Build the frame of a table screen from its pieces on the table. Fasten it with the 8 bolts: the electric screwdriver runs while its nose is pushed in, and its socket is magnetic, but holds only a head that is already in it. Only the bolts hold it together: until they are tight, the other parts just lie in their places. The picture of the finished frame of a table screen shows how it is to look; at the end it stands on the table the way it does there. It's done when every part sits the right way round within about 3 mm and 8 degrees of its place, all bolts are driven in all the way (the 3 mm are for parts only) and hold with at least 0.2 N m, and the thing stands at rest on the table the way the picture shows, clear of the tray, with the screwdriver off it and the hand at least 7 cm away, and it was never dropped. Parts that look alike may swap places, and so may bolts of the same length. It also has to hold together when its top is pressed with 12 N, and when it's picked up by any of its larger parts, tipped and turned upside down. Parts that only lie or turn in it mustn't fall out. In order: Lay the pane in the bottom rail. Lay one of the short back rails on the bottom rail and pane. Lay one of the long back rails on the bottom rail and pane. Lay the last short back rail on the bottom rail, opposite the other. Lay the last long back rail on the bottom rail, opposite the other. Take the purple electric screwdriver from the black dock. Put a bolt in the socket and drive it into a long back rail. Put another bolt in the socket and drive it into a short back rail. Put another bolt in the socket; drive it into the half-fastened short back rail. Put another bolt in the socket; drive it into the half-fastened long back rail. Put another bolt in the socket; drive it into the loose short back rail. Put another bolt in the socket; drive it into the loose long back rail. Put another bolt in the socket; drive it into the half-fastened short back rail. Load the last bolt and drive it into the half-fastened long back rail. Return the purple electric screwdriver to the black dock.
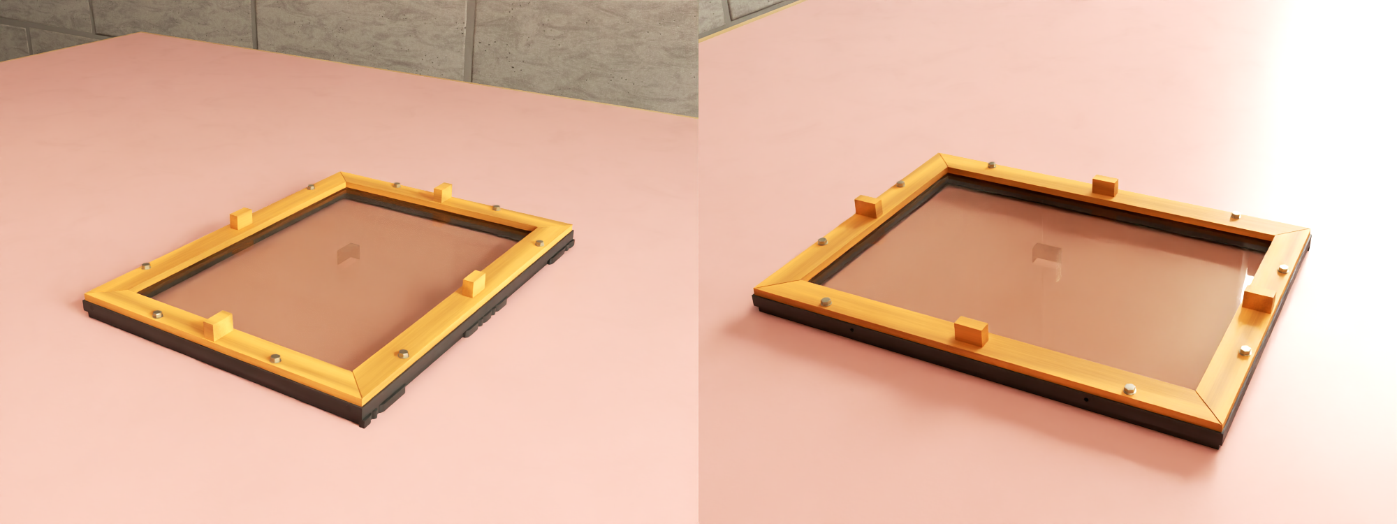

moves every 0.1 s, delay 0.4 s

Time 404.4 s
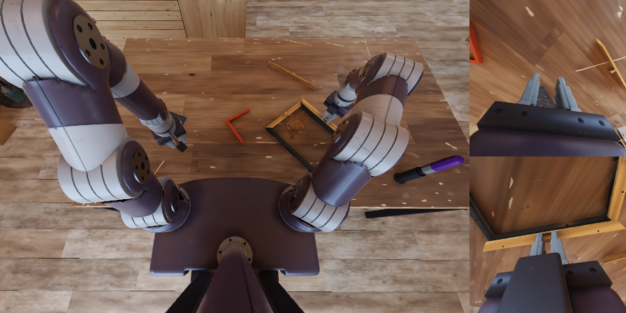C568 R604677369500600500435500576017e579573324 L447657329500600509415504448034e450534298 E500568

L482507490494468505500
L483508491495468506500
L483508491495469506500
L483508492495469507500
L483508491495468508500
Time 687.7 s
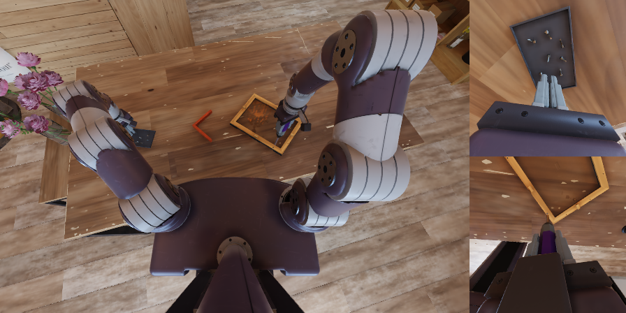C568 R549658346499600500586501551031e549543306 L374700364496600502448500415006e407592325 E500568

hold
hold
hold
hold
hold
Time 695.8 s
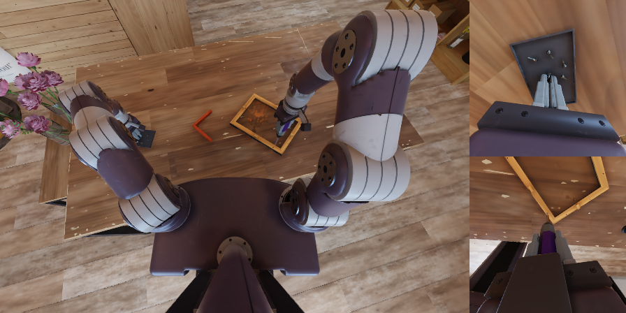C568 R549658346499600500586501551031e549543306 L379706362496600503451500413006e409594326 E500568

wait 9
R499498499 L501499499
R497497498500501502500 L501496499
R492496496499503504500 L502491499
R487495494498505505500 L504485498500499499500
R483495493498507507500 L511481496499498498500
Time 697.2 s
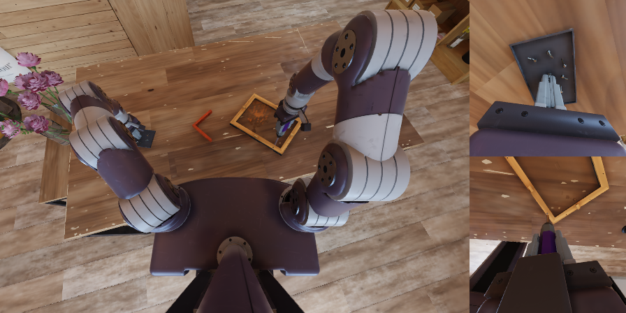C568 R548658346499600500586501551031e549543306 L379706362496600502450500413001e409594326 E500568

R479494493498508509500 L520479493498497496500
R478494493498508510500 L531479491498496493500
R478494493497508510500 L540481489498494491500
R477494492497508510490 L545483487497493489500
R477494493498509510490 L547485485497493488500
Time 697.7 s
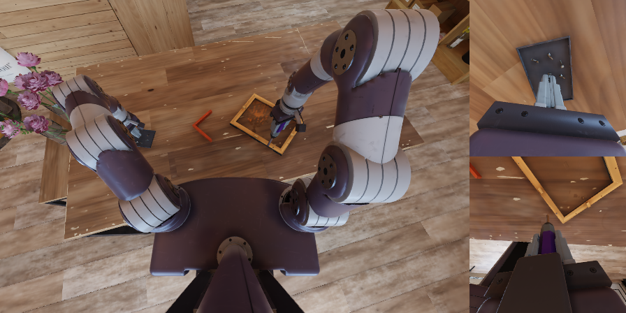C568 R542656344490600498590509543031e549542305 L383700361498600502452500412001e410589325 E500568

R477493493498509510490 L549486484497494488500
R476494492497508510469 L550487484497493488500
R476493493497508510500 L551488485497493488500
R477493494497509511500 L551491485497493488500
R478494494497509511500 L550493486497493488500
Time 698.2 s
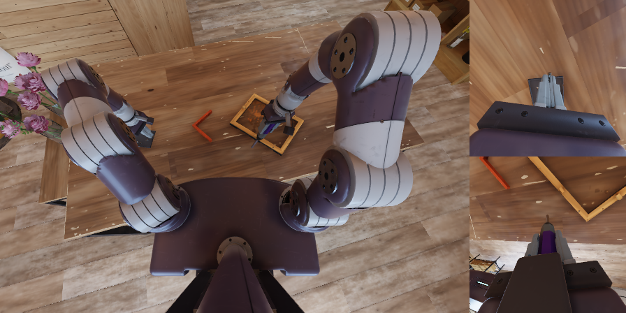C568 R529654341473596497592527528031e547541303 L404691355514599498462504407001e416577324 E500568

R477494494498509510500 L550494486497493487500
R478493494498508509500 L550496486497493487500
R481493494498507508500 L549498487497493488500
R485494495498505507500 L548500488497492488500
R490495497498504505500 L550501487497492488500
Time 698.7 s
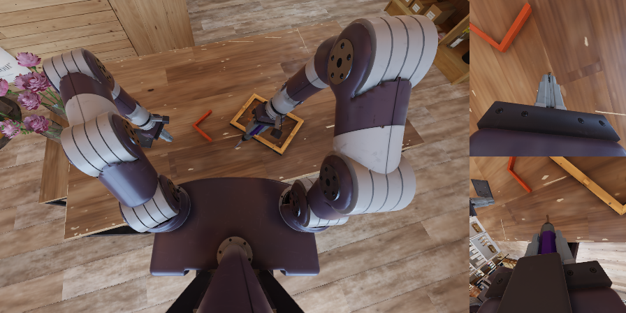C568 R516651338455589497588545512031e546542302 L430687347534594496475505403001e424570323 E500568

R495497498499502503500 L550502487498493488500
R498498498500501502500 L550504486498493488500
L546505487498493489500
L539505488498494490500
L530504491499495492500
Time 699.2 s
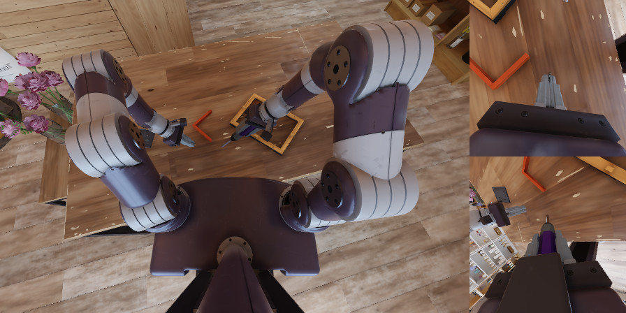C568 R507649337445584500584555501031e545542300 L456687341553585497489503401001e432571324 E500568

L521503494499497495500
L512501496500498497500
L505500497
hold
hold
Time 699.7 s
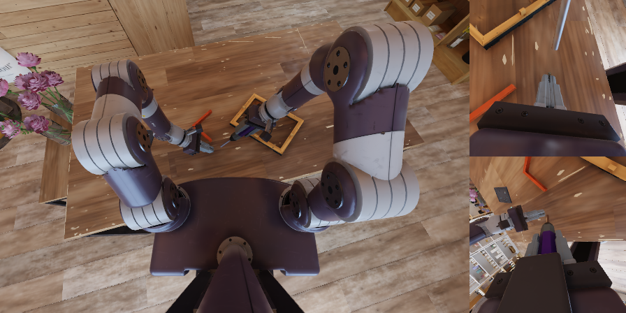C568 R507649336444583500583556501031e545542300 L477690336566575500500500400001e440578325 E500568

hold
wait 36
R499500499
R498502498
R495505497
R493508497
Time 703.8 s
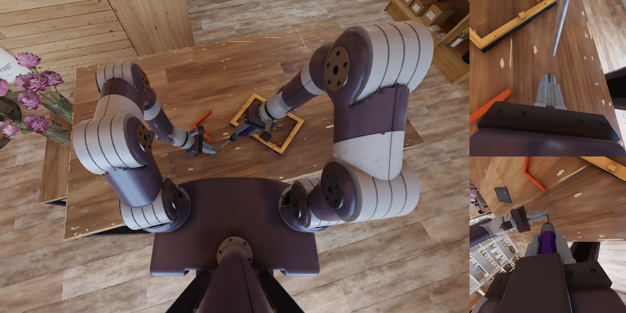C568 R507649336444583500583556501031e545542300 L479690335568574501501500400001e441579325 E500568

R493508497
R494507497
R496505497
R497503498 L500498499
R498502499
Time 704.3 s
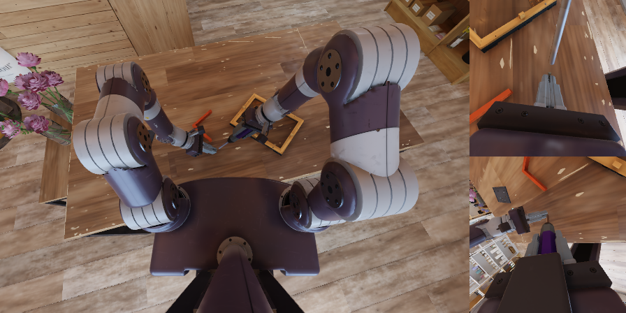C568 R504652336444583500583556501031e543544301 L479690335568574501501500400001e441579325 E500568

R498502499
R499501499
R499500499
hold
hold
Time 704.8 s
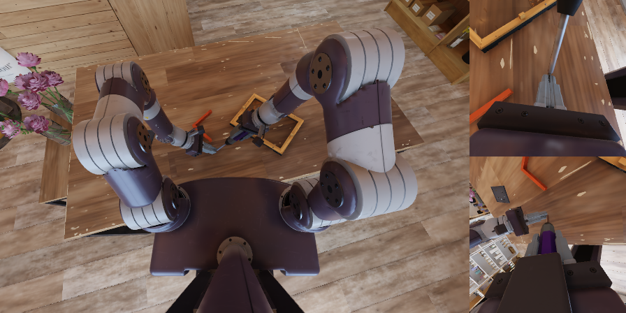C568 R502656335444583500583556501031e542546303 L478690335568574501501500400001e441579325 E500568

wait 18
R499499499
R498498499
hold
R499498500
hold
hold
hold
